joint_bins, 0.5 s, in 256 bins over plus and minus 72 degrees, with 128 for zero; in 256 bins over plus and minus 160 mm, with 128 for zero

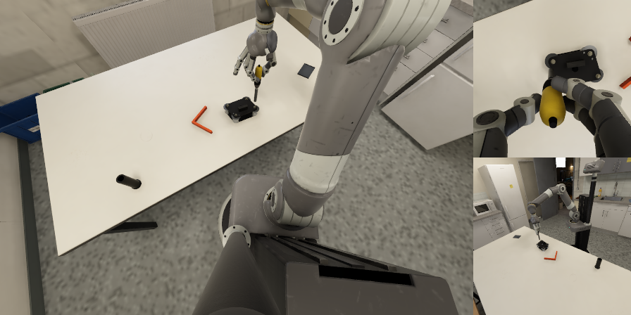R joints 2 24 19 89 -31 80 -109, 614 121 246, 0 -1 -100, -26 96 -1, 21, tips 0 -24 175, 30 7 177, 0 21 177, -30 95 177. Torso joints 674. Base. Head 5 68. Camera -3 162 757, 37 3 -93, 9 -100 0

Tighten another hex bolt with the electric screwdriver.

130 124 129 135 132 124 128 10 128 128 128 128 128 128 128 128 128 128 128 128 128 128 128 128 128 128
